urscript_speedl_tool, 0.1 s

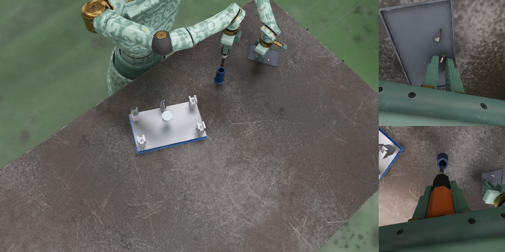R 243 1528 1087, 0 100 -1, 28 1 96, 30. L 451 1779 1218, 0 100 0, -59 0 -81, 13. Base. Camera 1795, 5 90 42, 100 -6 0

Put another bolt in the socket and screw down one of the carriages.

speedl(in_tool([0.000, 0.000, 0.000, 0.00, 0.00, 0.00]), a=5) # right
rq_move(254) # right
speedl(in_tool([-0.005, -0.005, 0.010, 0.00, 0.00, 0.00]), a=5) # left
rq_move(225) # left
set_base([0.000, 0.000, 0.00])
